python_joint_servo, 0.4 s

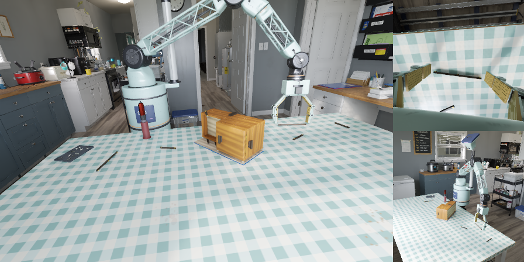R joints -71 62 78 -10 39 91, 369 871 14, 10 -2 -99, 21 98 0, 167. Torso joints 155. Base. Camera 1327 231 430, -92 8 -39, 11 99 -6
arm.servo_j([-1.240, 1.086, 1.368, -0.177, 0.679, 1.584])
arm.gripper.move(0.167)
torso.move(0.155)
base.move(0.000, 0.000, 0.000)

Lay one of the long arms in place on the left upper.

arm.servo_j([-1.239, 1.090, 1.369, -0.177, 0.671, 1.584])
